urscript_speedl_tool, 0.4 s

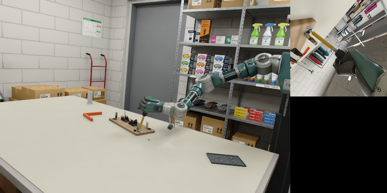R -4 252 1194, -67 -14 73, -74 5 -67, 0, tips 35 64 103, 20 38 67, 5 36 67, -9 33 63, -22 32 60. Base. Camera 420, 2 18 98, 100 -9 0

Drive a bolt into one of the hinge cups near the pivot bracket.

speedl(in_tool([0.012, -0.001, -0.005, 0.00, 0.00, 0.00]), a=5)
rq_move(255)
set_thumb([0.000, 0.000, 0.000])
set_index([0.000, 0.000, 0.000])
set_middle([0.000, 0.000, 0.000])
set_ring([0.000, 0.000, 0.000])
set_little([0.000, 0.000, 0.000])
set_base([0.000, 0.000, 0.000])
